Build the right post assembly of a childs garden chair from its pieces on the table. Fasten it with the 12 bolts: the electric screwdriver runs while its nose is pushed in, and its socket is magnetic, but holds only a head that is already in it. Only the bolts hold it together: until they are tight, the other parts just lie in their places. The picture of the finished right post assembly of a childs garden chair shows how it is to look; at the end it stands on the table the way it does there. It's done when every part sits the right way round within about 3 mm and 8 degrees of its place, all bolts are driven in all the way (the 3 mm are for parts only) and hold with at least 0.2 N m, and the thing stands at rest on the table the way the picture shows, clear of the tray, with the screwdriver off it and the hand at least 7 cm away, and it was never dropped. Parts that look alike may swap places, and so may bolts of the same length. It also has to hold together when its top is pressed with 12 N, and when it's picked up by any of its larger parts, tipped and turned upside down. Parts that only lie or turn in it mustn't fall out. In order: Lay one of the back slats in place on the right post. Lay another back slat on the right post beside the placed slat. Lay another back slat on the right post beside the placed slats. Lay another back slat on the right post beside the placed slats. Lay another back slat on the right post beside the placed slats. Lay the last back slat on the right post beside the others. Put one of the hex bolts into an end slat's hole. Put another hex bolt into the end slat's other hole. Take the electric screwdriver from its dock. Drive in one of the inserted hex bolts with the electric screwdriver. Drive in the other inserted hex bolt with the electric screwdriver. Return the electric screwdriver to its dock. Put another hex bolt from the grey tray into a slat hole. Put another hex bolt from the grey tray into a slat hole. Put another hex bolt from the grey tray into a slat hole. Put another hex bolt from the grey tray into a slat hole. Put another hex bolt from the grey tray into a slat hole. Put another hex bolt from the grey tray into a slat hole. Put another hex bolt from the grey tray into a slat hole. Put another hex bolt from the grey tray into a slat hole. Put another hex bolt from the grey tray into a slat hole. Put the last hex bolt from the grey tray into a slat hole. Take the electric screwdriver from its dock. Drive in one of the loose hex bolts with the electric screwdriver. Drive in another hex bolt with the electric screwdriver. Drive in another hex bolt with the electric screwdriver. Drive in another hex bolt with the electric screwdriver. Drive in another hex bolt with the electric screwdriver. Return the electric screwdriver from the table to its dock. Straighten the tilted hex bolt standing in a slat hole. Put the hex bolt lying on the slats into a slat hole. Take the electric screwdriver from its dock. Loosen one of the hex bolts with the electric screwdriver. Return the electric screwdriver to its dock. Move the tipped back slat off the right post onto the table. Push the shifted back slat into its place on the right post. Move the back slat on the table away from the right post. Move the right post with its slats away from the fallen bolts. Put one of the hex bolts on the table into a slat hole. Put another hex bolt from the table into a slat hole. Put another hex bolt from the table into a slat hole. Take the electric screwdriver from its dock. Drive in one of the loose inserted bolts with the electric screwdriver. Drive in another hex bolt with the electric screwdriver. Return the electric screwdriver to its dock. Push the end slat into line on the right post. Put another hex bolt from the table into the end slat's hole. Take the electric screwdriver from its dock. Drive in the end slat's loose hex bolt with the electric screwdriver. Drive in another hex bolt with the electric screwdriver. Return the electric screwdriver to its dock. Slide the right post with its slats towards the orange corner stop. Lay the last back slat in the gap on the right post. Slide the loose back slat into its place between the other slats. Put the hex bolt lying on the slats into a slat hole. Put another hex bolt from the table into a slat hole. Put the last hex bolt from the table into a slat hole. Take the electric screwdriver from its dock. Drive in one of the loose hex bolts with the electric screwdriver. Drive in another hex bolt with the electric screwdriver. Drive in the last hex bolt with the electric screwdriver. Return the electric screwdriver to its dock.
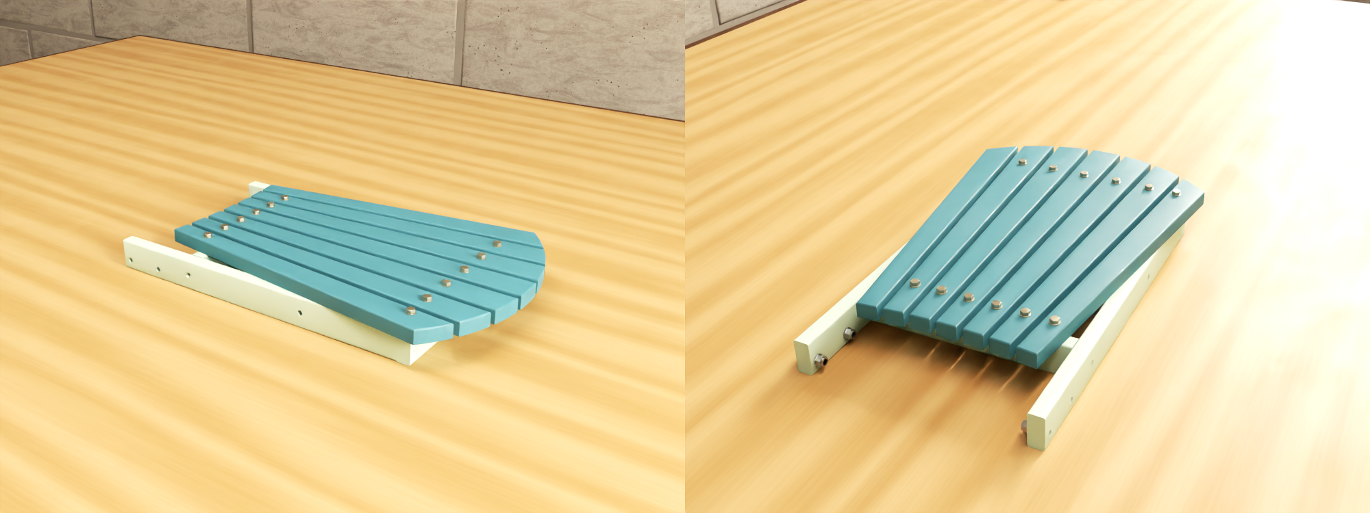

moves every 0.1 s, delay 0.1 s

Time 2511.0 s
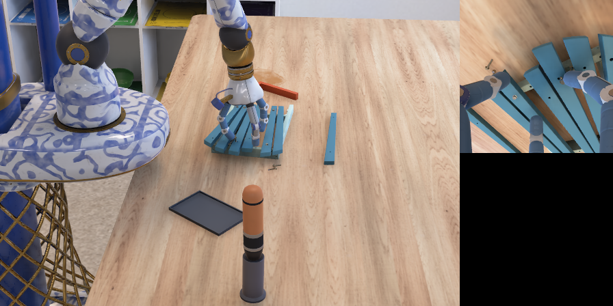C529 R512712657513599496469508595071t500457646i539522647m463522646e472579635

R502500499i497498499
R503500499i496498499
hold
R502500500i496498500
R502500500i496498500
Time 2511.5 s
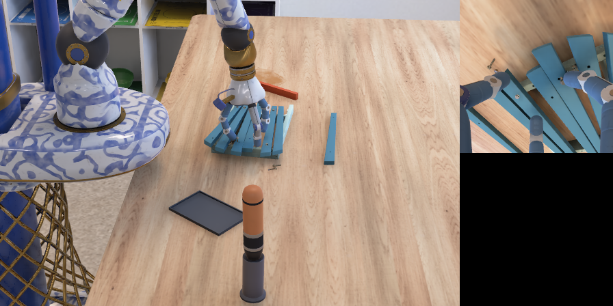C529 R513712656513599496470508595071t500457646i539522646m463522646e473579635

hold
R501500499i496498500
hold
hold
hold
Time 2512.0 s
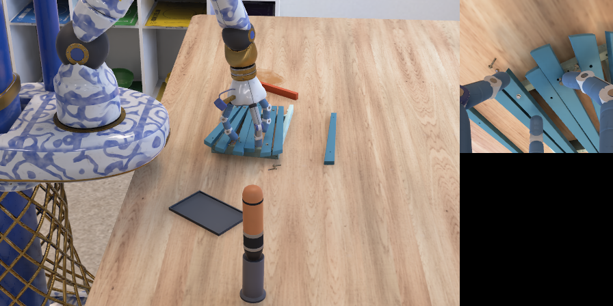C529 R514712656513599496470508595070t500457646i537521646m463522646e473579634

hold
hold
hold
hold
Ri498499500
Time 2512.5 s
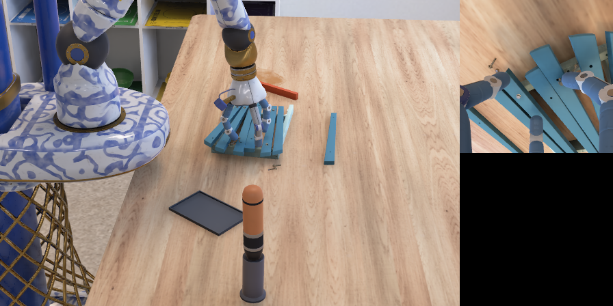C529 R514712656513599496470508595070t500457646i537521647m463522646e473579634

hold
hold
hold
Ri498500500
hold
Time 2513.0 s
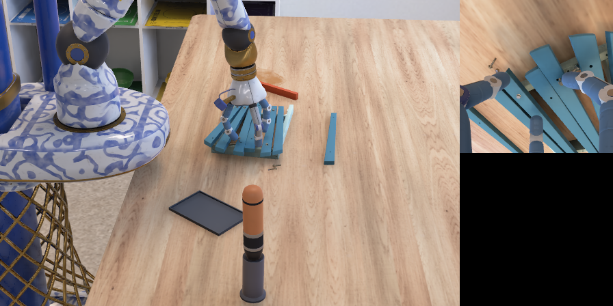C529 R514712656513599496470508595070t500457646i537521647m463522646e473579634

hold
hold
hold
hold
hold
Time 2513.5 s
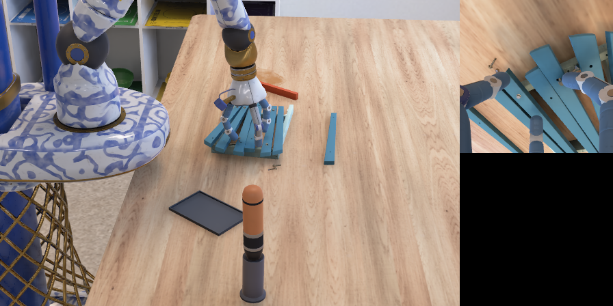C529 R514712656513599496470508595070t500457646i537522647m463522646e473579634

hold
hold
Ri499499500
hold
hold
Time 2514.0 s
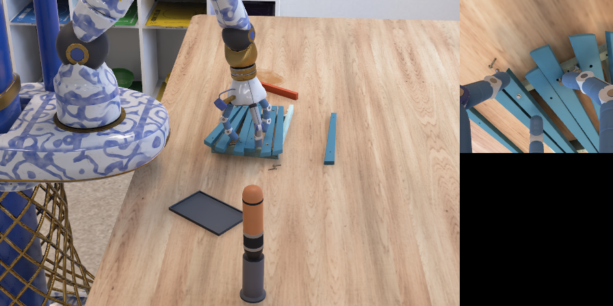C529 R514712656513599496470508595070t500457646i537522647m463522646e473579634

hold
hold
hold
hold
hold
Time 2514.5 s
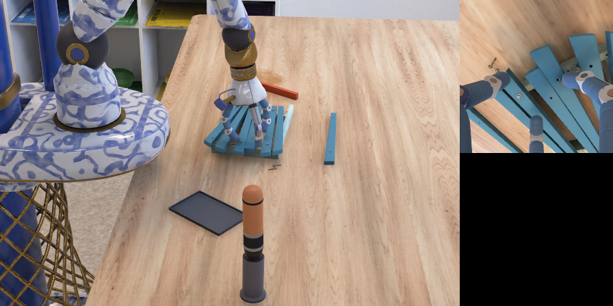C529 R514712656513599496470508595070t500457646i537521647m463522646e473579634

hold
hold
hold
hold
hold
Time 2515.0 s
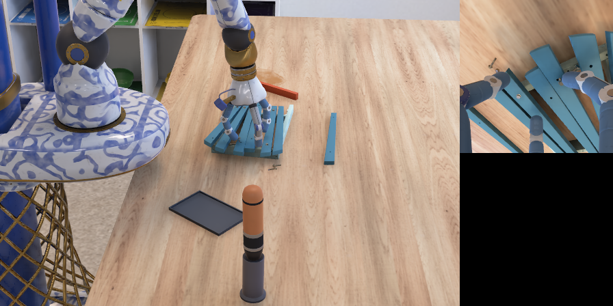C529 R514712656513599496470508595070t500457646i537521647m463522646e473579634

hold
hold
hold
hold
Ri499500499
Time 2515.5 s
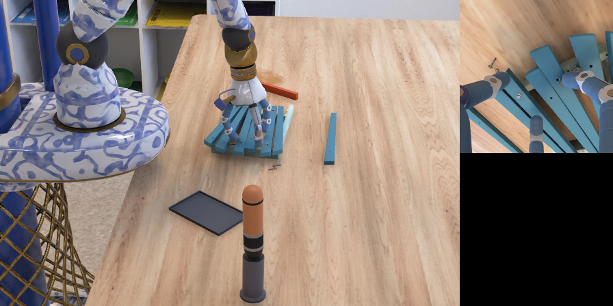C529 R514712656513599496470508595070t500457646i537521647m463522646e473579634

hold
hold
Ri499500500
hold
hold
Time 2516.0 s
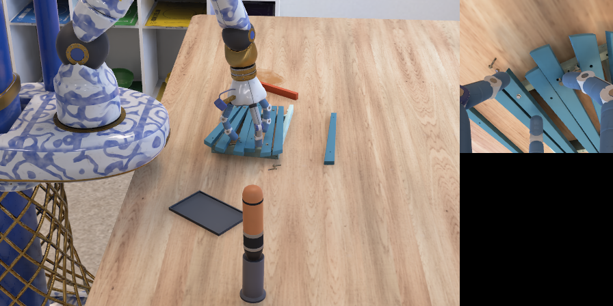C529 R514712656513599496470508595070t500457646i537522646m463522646e473579634

hold
hold
R500499501
R498499501
R497496501
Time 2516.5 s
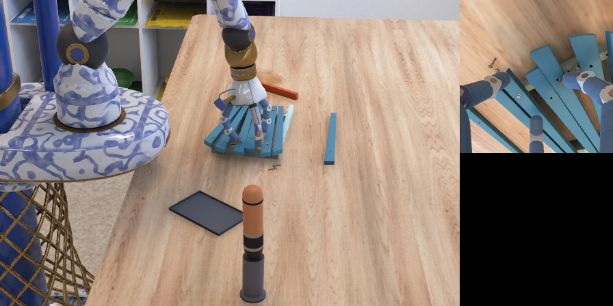C529 R514712656513599496470508595070t500457646i537522646m463522646e473579634

R496492501
R497488501i501500500
R498485501
R497487499499498501500
R495492499497494503500
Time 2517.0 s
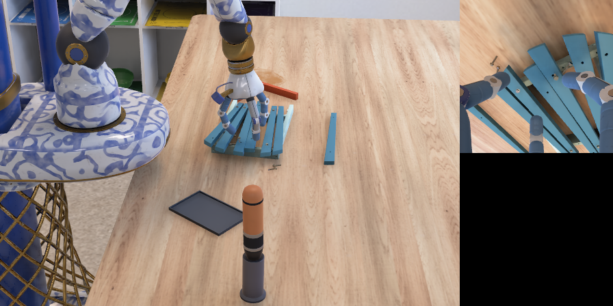C529 R512706657514599496469508595070t500457646i537522646m463522646e468576633

R493497499495492505500
R492498499495491505500
R492498499495491505500
R492498499495491505500
R492498499495491506500e504503497
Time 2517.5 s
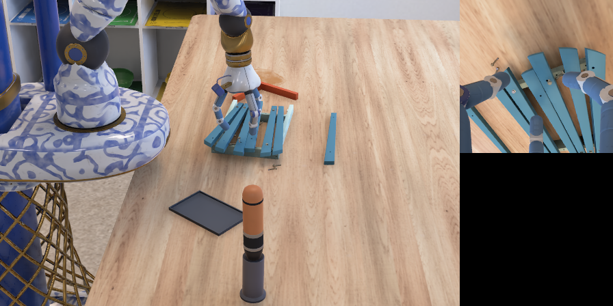C529 R508705656508599490456513589070t500457646i537522646m463522646e468576632

R492498499495491506500
R492498498495491506500
R492498499496490506500
R492498500496491506500
R493498499496491506500
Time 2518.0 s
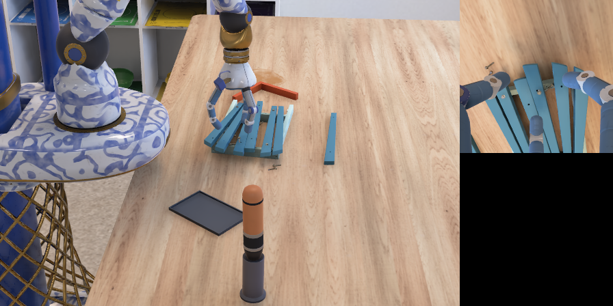C529 R504704655500598481439515578070t500457646i537522646m463522646e470577632

R493498499496491506500
R492498499496491506500
R493498500497494505500
R497499500499497503500
hold
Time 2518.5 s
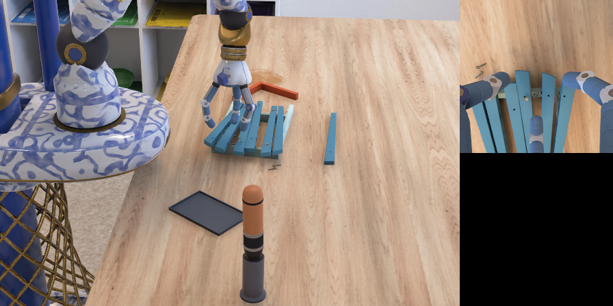C529 R500703654495597474428514568070t500457646i537522646m463522646e471578632

hold
hold
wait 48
R500502500
R501507503500499500500
R503512504500498500500
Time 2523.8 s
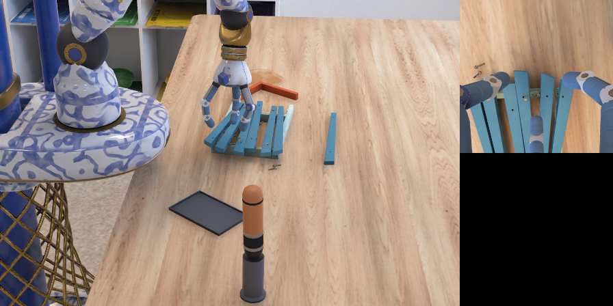C529 R500703654494596474428513568070t500457646i537522646m463522646e472579633

R502514503
R500514501
R499511501
R500509500
hold
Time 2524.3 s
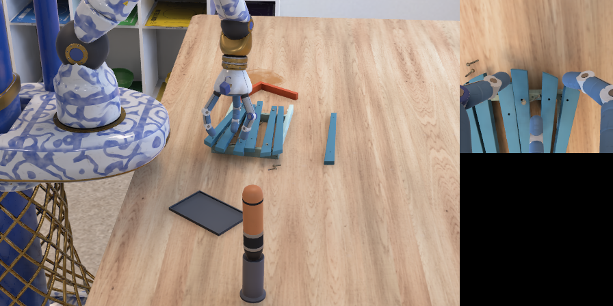C529 R500710655494596474426513566070t500457646i537522646m463522646e477582634

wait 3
R500500500
hold
R500501500
R500503500
R500504500
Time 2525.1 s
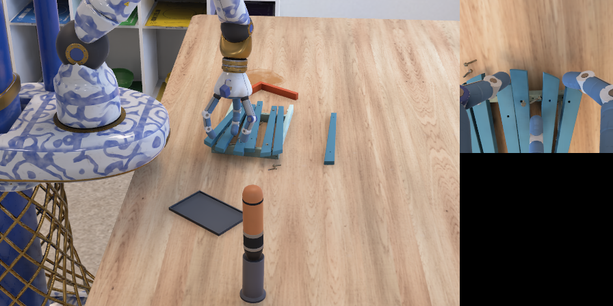C529 R501711655494596474426513566070t500457646i537522646m463522646e478583635

R500505500
R500505500
R500504500
R500504500
R499504500
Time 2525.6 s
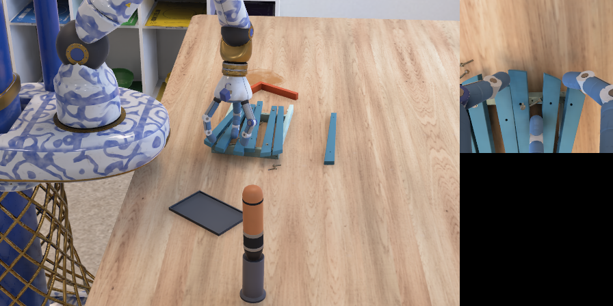C529 R501714655494596474426513566070t500457646i537522646m463522646e479585635

R499503499
R499501498
R499500496
R499500496
R499500496
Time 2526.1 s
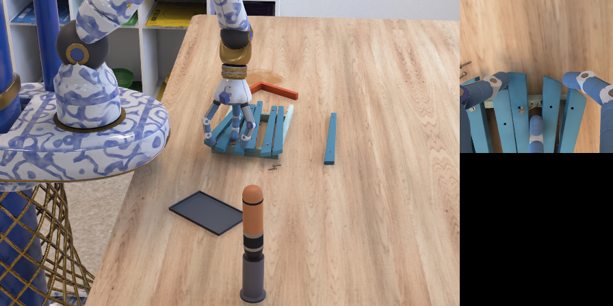C529 R500715654494597474426513566070t500457646i537522646m463522646e480585635

R499500496
R499500496
R499500496
R499500497
R499500497
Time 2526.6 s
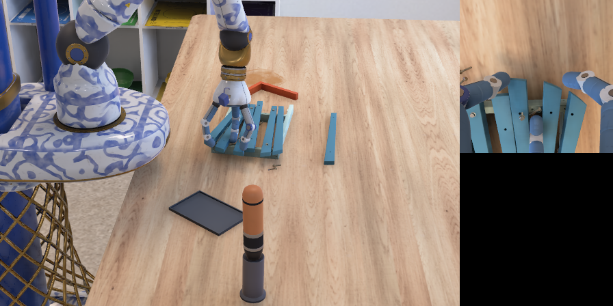C529 R500715652494597474426513566070t500457646i537522646m463522646e479584634

R499500497
R499499496
R499499496
R499500496
R500500496
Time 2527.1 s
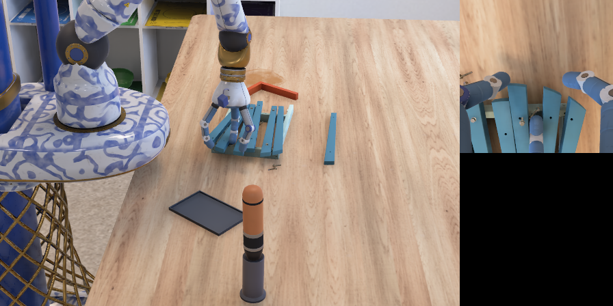C529 R499715650494597474426513566070t500457646i537522646m463522646e479584633

R499499497
R499499497
R499500497
R499500496
R499500496
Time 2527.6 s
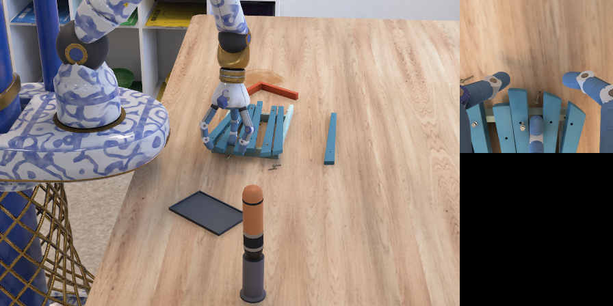C529 R499715649494597474426513566070t500457646i537522646m463522646e478583633

R498500496
R499500497
R499500497
hold
hold
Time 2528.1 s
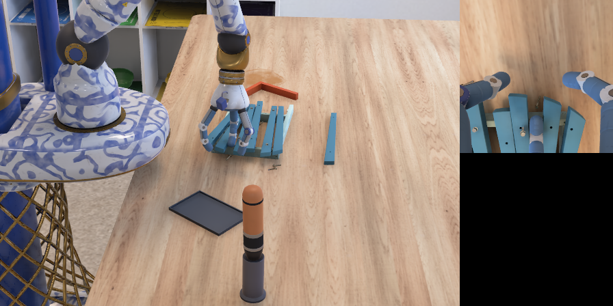C529 R499715647494596474426513566070t500457646i537522646m463522646e478583632

hold
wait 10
R500499500
R500497500
R501495501
R501492502
